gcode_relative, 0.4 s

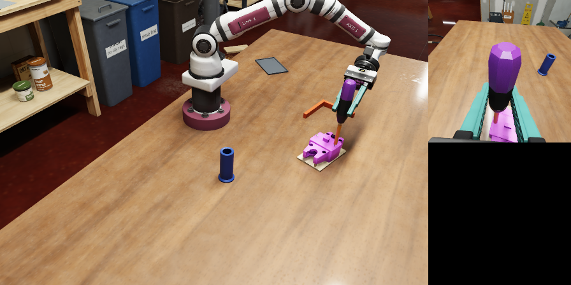R 458 -2 948, -6 -87 -49, -100 8 0, 32. Camera 630 -968 1528, -42 68 -61, 85 53 0

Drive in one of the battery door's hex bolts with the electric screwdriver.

G91 G1 X0.0 Y0.5 Z-3.1 A0.0 B0.0 C0.0 S0.4
